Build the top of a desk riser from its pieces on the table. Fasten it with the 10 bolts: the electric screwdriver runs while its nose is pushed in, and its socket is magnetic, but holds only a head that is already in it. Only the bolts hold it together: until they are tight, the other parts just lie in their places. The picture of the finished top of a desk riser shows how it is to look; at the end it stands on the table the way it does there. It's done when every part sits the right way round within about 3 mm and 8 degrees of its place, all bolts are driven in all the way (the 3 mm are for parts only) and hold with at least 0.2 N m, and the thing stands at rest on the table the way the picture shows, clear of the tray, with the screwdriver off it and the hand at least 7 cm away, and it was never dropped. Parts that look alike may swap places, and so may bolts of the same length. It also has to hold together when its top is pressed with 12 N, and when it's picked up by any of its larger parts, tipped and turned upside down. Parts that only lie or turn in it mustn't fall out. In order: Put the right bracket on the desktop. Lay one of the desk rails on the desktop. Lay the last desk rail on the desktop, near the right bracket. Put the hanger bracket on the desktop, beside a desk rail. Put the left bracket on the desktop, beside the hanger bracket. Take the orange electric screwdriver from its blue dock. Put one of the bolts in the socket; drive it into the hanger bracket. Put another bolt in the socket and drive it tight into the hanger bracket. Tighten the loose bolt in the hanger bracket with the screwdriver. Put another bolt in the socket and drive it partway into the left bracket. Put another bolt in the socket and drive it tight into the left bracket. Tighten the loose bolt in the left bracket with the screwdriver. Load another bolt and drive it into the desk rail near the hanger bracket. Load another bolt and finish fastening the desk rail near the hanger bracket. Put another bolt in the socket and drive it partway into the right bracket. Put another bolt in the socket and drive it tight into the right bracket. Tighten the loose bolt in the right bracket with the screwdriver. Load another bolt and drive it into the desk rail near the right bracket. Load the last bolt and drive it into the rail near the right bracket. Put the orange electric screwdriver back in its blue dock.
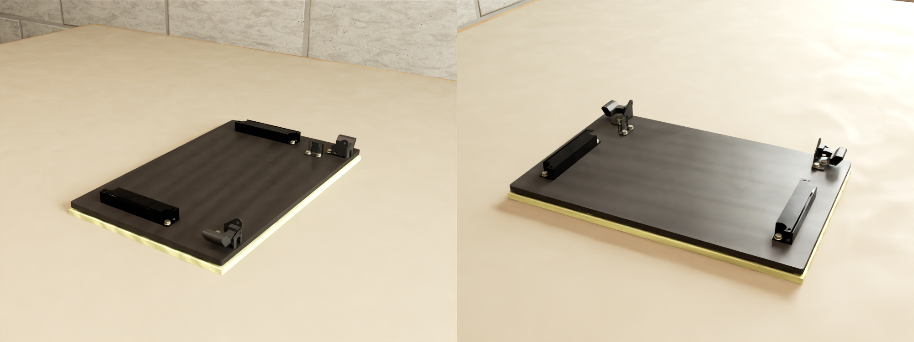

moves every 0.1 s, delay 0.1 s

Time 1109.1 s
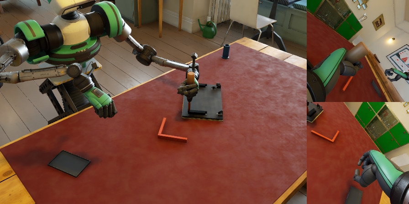C535 R456692501500600500590500457004t518533607i518561608m507544574r490540566l479539560e349648504 L534695554422502437437500578000t515450621i523456623m505454623r491467563l479464565e493703658

hold
hold
hold
hold
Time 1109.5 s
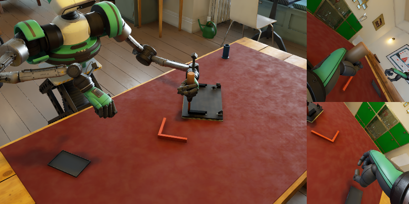C535 R456692501500600500590500457004t518533607i518561608m507544574r490540566l479539560e349648504 L534695554422502437437500578000t515450621i523456623m505454623r491467563l479464565e493703658

hold
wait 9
L500499500
L498497502499500500500
L495498506496500496500
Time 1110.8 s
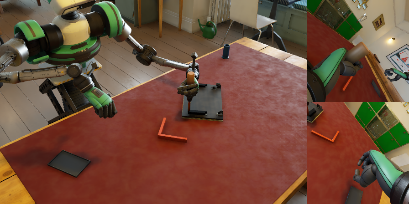C535 R456692501500600500590500457004t518533607i518561608m507544574r490540566l479539560e349648504 L534695554422502437437500578000t515450621i523456623m505454623r491467563l479464565e493703658

L491500511492500493500
L487501515490500490500
L485503517489500488500
L484504517488500488500
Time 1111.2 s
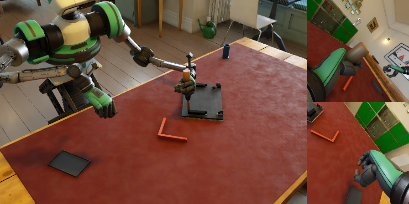C535 R456692501500600500590500457004t518533607i518561608m507544574r490540566l479539560e349648504 L530695559422504437438516577000t515450621i523457623m505454623r491467563l479464566e489706660

L485505516488500488500
L486505514490501489500
L489503511492501492500e490505503
L495498506496500495500
